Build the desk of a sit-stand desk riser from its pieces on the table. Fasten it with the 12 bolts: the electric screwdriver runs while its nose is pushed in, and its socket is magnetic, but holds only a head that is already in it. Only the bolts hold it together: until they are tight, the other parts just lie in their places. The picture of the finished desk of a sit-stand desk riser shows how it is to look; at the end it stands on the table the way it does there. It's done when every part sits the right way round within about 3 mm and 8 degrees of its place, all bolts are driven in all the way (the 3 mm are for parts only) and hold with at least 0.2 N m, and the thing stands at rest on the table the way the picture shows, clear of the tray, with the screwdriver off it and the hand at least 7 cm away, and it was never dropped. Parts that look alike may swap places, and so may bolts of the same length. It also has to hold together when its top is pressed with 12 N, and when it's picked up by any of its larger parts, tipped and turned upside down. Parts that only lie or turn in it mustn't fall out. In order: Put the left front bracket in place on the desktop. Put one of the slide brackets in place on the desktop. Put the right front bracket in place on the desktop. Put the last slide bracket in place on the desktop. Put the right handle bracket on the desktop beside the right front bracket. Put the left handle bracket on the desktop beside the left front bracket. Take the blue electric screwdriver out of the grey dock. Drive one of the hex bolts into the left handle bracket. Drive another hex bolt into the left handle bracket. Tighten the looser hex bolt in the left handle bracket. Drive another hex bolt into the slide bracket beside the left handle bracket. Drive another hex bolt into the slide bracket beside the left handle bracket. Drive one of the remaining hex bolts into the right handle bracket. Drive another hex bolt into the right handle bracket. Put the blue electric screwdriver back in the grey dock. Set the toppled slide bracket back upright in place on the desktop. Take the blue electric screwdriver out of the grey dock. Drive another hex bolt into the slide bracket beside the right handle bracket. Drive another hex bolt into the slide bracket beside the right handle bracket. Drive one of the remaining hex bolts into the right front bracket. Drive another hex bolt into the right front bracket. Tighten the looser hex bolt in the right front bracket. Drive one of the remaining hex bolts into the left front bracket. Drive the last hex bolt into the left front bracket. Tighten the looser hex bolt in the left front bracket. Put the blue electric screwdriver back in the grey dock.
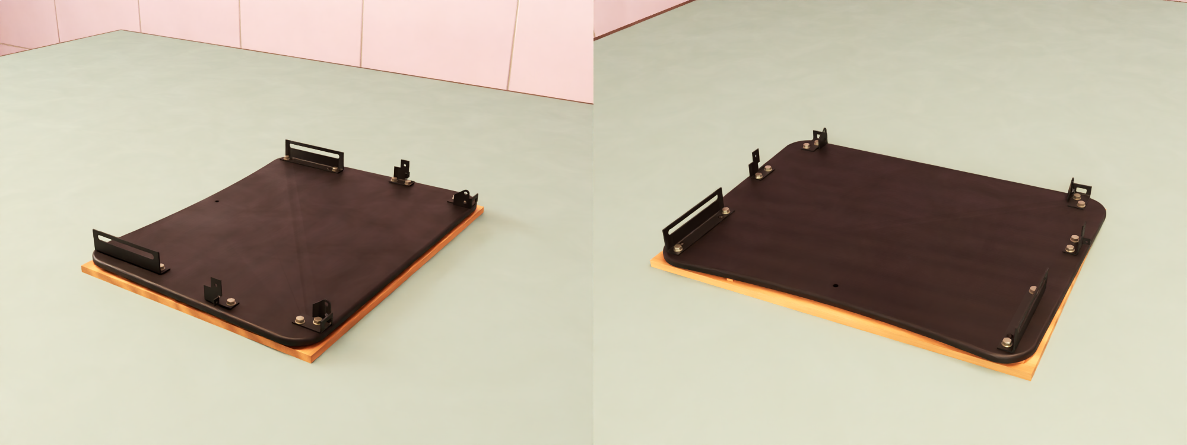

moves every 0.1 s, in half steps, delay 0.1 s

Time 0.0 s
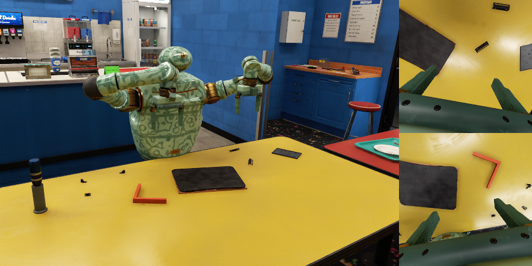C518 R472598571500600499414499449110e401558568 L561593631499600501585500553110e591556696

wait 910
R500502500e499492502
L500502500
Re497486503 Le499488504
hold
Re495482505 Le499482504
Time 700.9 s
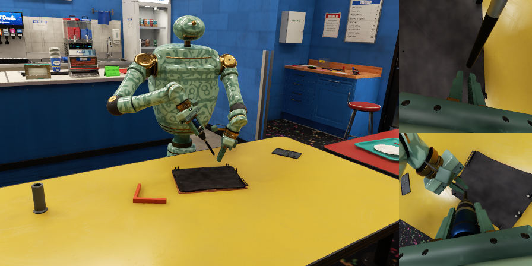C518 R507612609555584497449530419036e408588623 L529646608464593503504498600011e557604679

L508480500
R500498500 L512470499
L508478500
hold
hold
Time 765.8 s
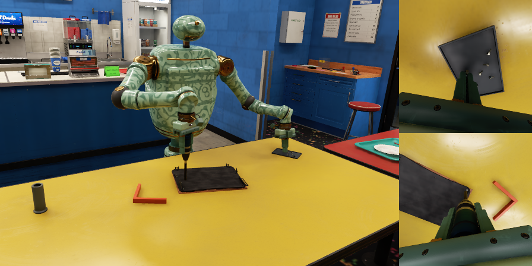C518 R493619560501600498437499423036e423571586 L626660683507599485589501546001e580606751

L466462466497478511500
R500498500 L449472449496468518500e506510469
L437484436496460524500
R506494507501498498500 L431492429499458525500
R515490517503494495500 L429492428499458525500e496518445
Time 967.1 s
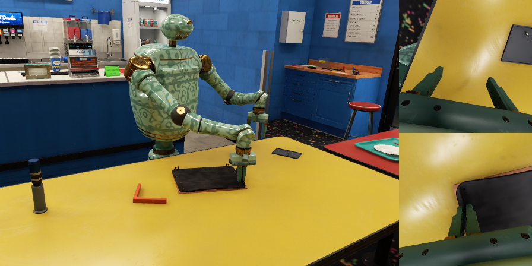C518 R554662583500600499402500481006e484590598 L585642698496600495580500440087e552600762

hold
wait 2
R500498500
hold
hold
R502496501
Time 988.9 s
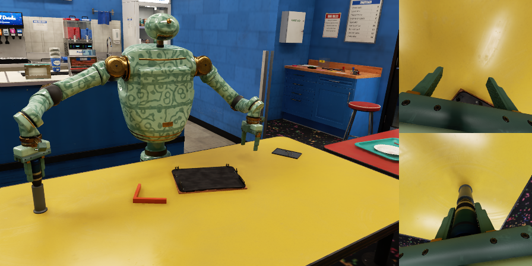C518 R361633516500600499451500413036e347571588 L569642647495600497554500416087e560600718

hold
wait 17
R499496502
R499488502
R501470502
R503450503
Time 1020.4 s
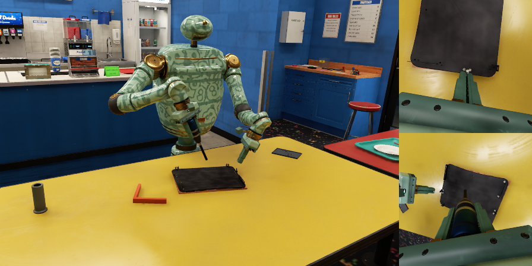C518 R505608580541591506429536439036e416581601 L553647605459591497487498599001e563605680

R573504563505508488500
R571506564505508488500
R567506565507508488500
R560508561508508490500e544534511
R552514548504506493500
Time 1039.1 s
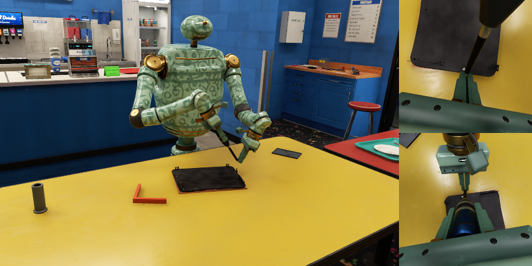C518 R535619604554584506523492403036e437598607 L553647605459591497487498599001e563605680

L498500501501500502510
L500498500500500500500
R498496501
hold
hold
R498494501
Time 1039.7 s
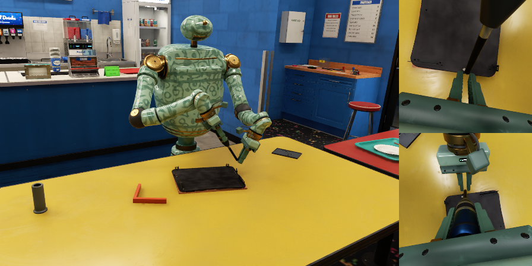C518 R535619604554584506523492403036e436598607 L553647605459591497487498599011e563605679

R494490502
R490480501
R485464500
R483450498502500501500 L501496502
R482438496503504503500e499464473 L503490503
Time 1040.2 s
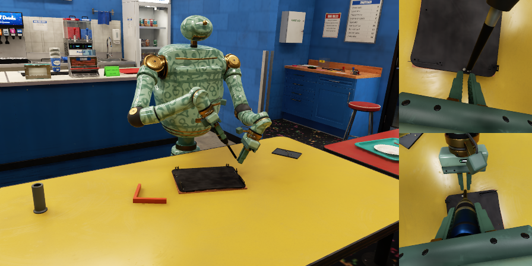C518 R533615604554584506523492403036e435595605 L553647605459591497487498599011e563605679

R479434491506512509500 L501486504499496502500
R472442481512524520500 L492488508495484505500
R472454474516536527500 L476498513490472511500
R484468471517544531500 L457514518486460518500
R502480468517548533500 L446526521484452525500
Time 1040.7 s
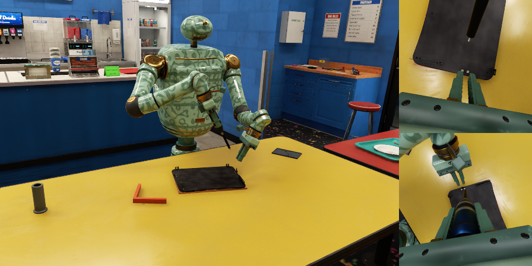C518 R527600600543590505507503400036e436580596 L552645607456589488476501597011e562609685

R529486469513550534500 L443532519485450529500
R551494474509548533500 L446534516485452529500
R563514481505544528500 L457536516488462526500
R562538485504536522500e593492516 L468536513491474519500
R559558488501530518500 L481534507494486510500
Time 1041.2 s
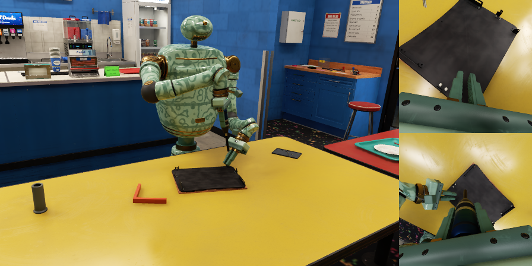C518 R536600591515599503460509409036e456564591 L538654612448573456437501577011e547622706

R554570492500524515500 L492528502
R550572495499522511500 L498516501
R542564495499518511500 L499506502500500500500
R530546496498512507500
R518528499497508503500
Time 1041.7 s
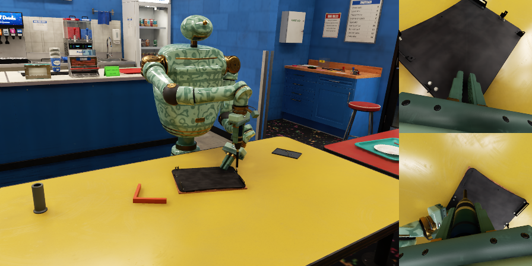C518 R550618588500600503439502421036e477568600 L536659613447569451432500573011e544623710

hold
R502500501500500500500
hold
hold
hold
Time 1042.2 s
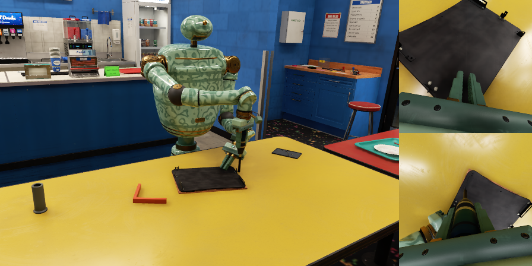C518 R552622588498600501436500423036e481569602 L536659613447569451432500573011e544623710

hold
hold
hold
hold
hold
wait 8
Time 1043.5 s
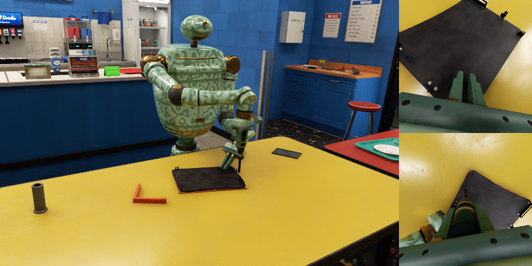C518 R552622588498600501436500423036e481569602 L536659613447569451432500573011e544623710

hold
hold
hold
hold
hold
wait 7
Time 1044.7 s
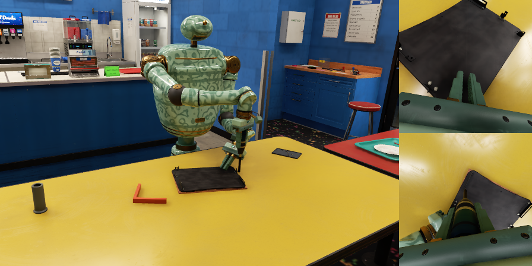C518 R552622588498600501436500423036e481569602 L536659613447569451432500573011e544623710

hold
hold
hold
hold
hold
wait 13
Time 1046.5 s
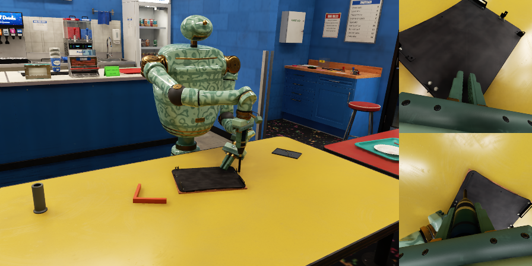C518 R552622588498600501436500423036e481569602 L536659613447569451432500573011e544623710

hold
hold
hold
hold
hold
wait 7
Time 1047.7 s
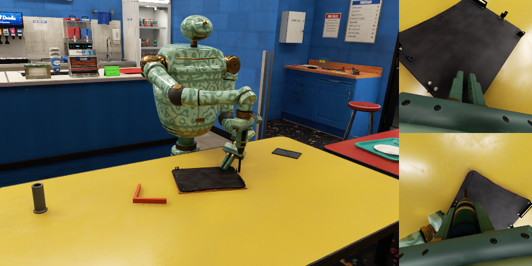C518 R552622588498600501436500423036e481569602 L536659613447569451432500573011e544623710

hold
hold
hold
hold
hold
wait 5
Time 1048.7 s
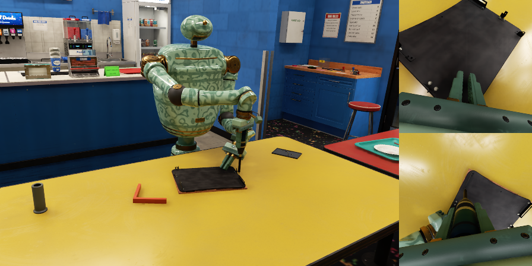C518 R552622588498600501436500423036e481569602 L536659613447569451432500573011e544623710

hold
hold
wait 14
R498498501
R498500501
R498502501
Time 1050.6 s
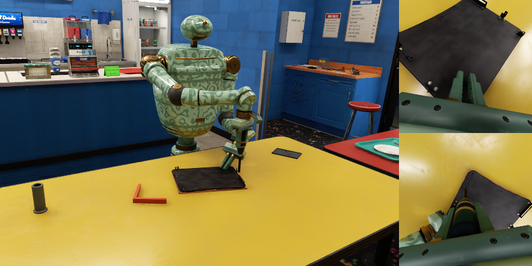C518 R552622588498600501436500423036e481569602 L536659613447569451432500573011e544623710

R498504501
R496506501
R497508503
R497508503
R496508501
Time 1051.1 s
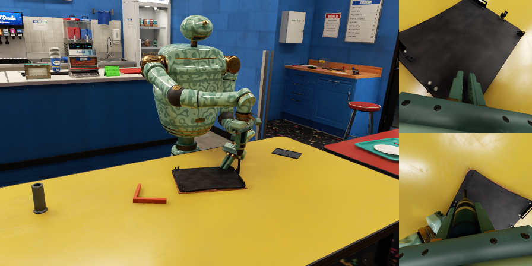C518 R552624588499600502436500423036e480570602 L536659613447569451432500573011e544623710

R498508501
R500506500
R502506501
R502506501
R502506501
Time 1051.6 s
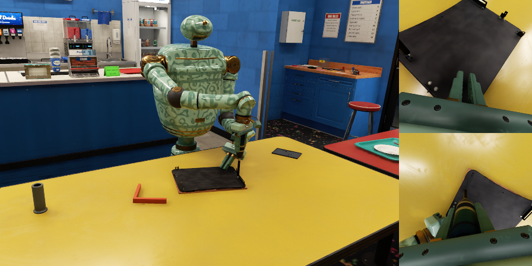C518 R552627588498600502436500423036e480572603 L536659613447569451432500573011e544623710

R501504502
R501504502
R500504500
R500502500
R498500501
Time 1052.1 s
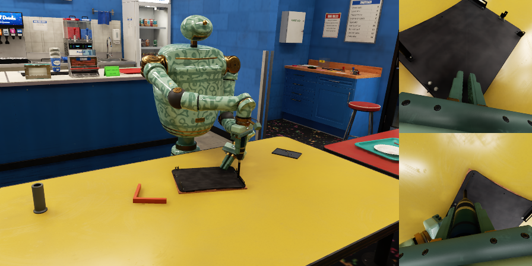C518 R552629588498600502436500423036e481573603 L536659613447569451432500573011e544623710

R500498500 L500500500500500500500
hold
hold
hold
hold
R499498502
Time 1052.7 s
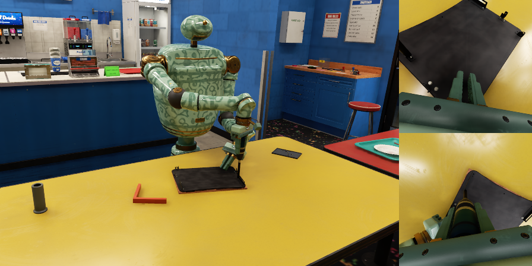C518 R552629588498600502436500423036e481573603 L536659613447569451432500573011e544623710

hold
hold
hold
hold
hold
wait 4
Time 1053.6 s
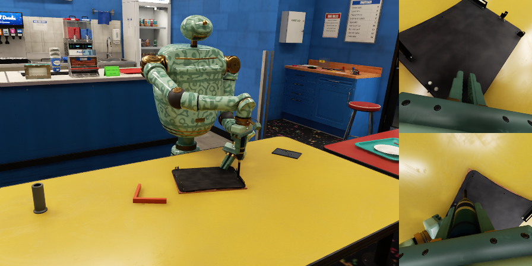C518 R552629588499600501436500423036e481573603 L536659613447569451432500573011e544623710

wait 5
R500496500
hold
R498494501
R499494502
R499496502
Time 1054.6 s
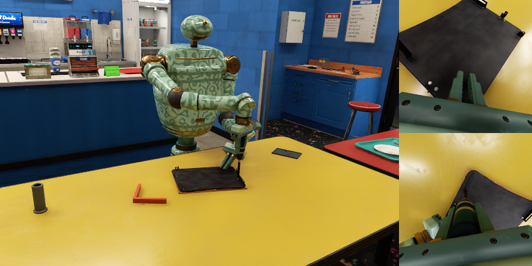C518 R552628588499600501436500423036e480573603 L536659613447569451432500573011e544623710

R499500502
hold
R500502500
hold
R500500500
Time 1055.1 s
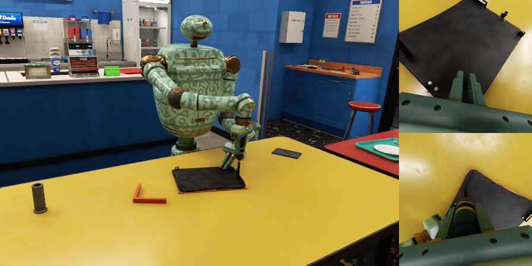C518 R552629589498600502436500423036e480573603 L536659613447569451432500573011e544623710

R500502500
hold
R500500500
R500500500
hold
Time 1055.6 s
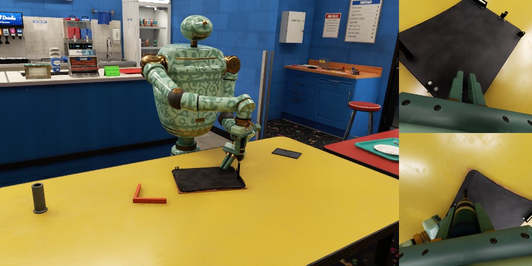C518 R552630589498600502436501423036e481573603 L536659613447569451432500573011e544623710

R500498500
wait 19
L500504500
R498500501
hold
hold
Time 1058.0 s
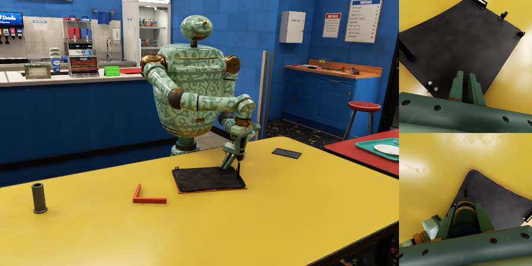C518 R552630589499600502436500423036e480573603 L536659613447569451432500573011e544623710

R498502501
R500504500
R500506500
R500508500
R500510500
hold
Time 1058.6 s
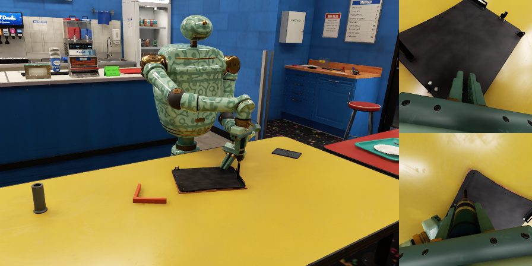C518 R552631589499600502436500423036e481574604 L536659613447569450432500573011e544623710

R499508498
hold
hold
R498508501
hold
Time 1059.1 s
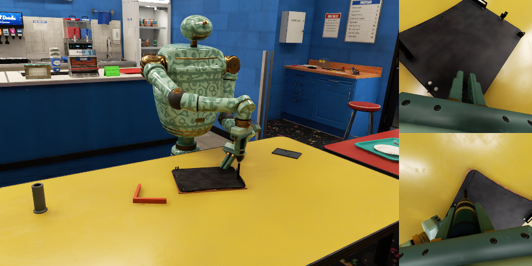C518 R552631589499600502437501423036e481574604 L536659613447569450432500573011e544623710

hold
R500510500
hold
hold
hold
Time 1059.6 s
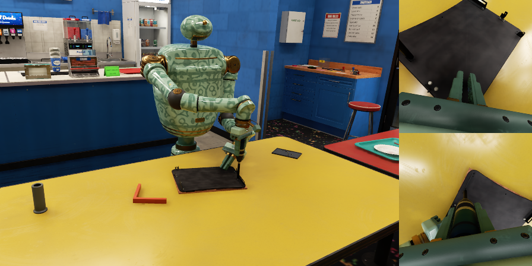C518 R552631589499600502437500423036e481574604 L536659613447569450432500573011e544623710

hold
hold
hold
hold
hold
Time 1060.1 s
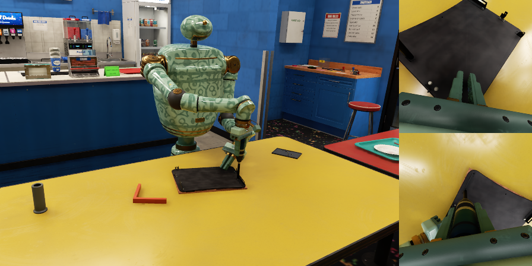C518 R552631589499600502437500423036e481574604 L536659613447569451432500573011e544623710

hold
hold
hold
hold
hold
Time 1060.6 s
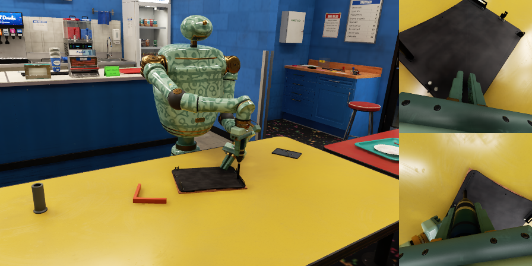C518 R552631589499600502437500423036e481574604 L536659613447569451432500573011e544623710

hold
hold
hold
hold
hold
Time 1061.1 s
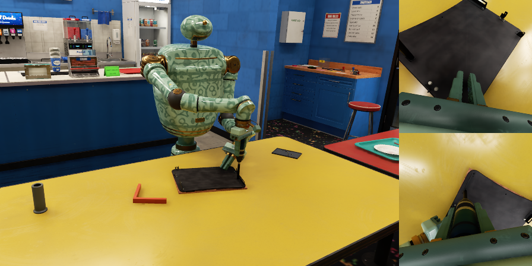C518 R552632589499600502437500423036e481574604 L536659613447569451432500573011e544623710

hold
hold
hold
hold
hold
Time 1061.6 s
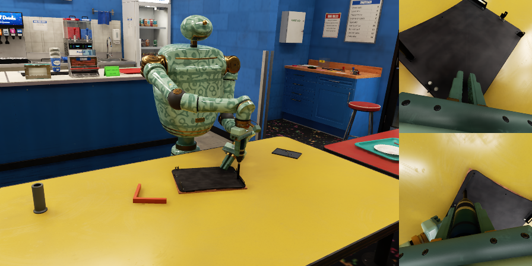C518 R552632589499600502437500423036e481574604 L536659613447569451432500573011e544623710

hold
hold
hold
hold
hold
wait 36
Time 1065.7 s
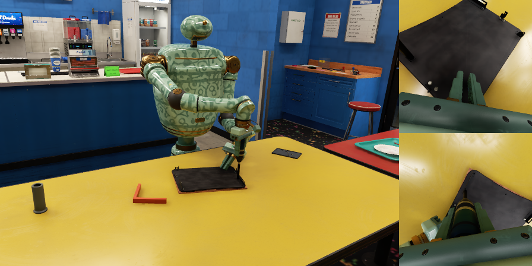C518 R552632589499600502437500423036e481574604 L536659613447569451432500573011e544623710

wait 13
R498502501
R498492501
R498474501
R496444499
R493424498
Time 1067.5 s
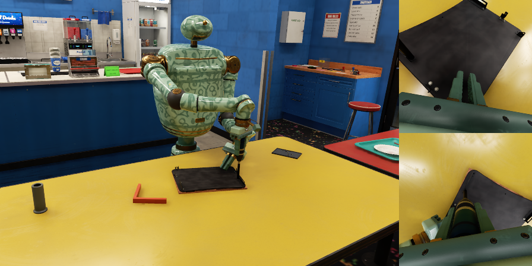C518 R551629589499600501437500423036e480573603 L536659612447569451432500573011e544623710

R496448499
hold
L501496502
R500498500 L503486503499502498500
L512472505494510493500
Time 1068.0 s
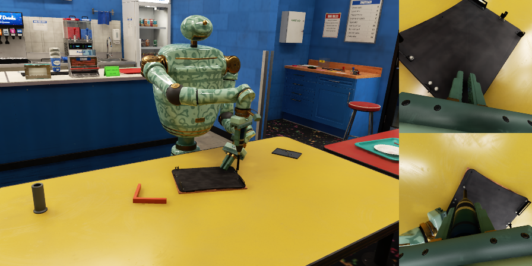C518 R551619588498600501436500423036e479568601 L536659613447569451432500573011e544623710

L523468508490520486500
L542476511483534476500
L556484514477548469500
L560492517475554467500
L560494517475556467500
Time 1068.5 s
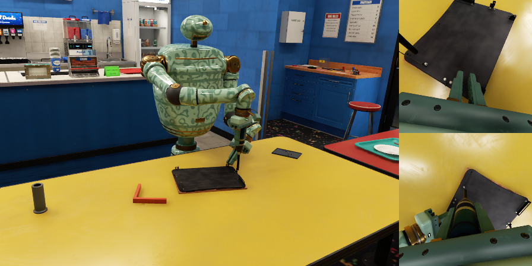C518 R551619588498600501436500423036e479568601 L545653615448572455454520586011e554623710

L563494518473558468500
L565496520473558468500e553486498
L568498523475560469500
L569500527476560471503
L573500532474560474500
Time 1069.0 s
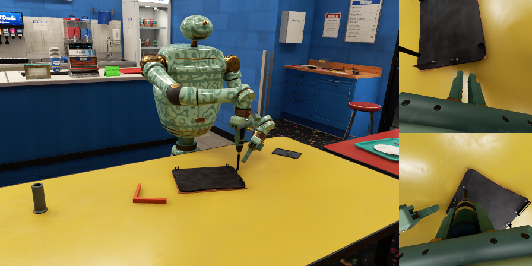C518 R551619588498600501436500423036e479568601 L562651620449578465515548586011e570619710

L574500536474562474494e544484509
L574498538474562474500
L572498537475562476500
L571498539477564477500
L567496542478564479500e533482508
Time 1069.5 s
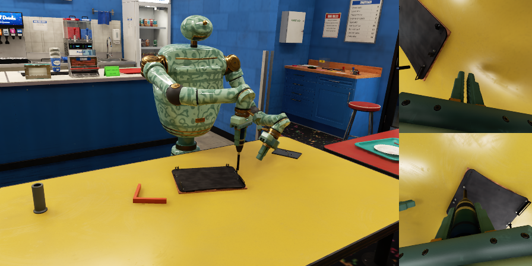C518 R551619588498600502436500423036e479568601 L581651630451584474569555547007e583614713

L569496548476564481500
L568498552476564481500
L565498555476566481500
L563498556479566483500e521486515
L563500558479566485500
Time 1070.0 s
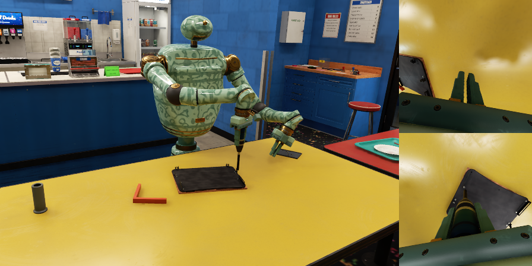C518 R551619588498600502436500423036e479568601 L600651644455588484589543485007e592609717

L561502556480568487500
L557506557480568489500
L553508558478568489500e509494512
L547512560479568491500
L543516559481568491500
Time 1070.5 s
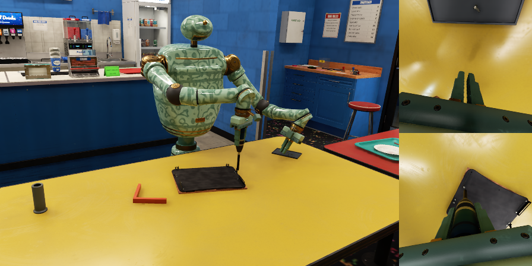C518 R551619588498600502436500423036e479568601 L617652661458591494563524426007e596606721

L541518559481568493500
L541518559482568494500
L540516556482566496500
L535514553485560498500e510492514
L525510541491544498500
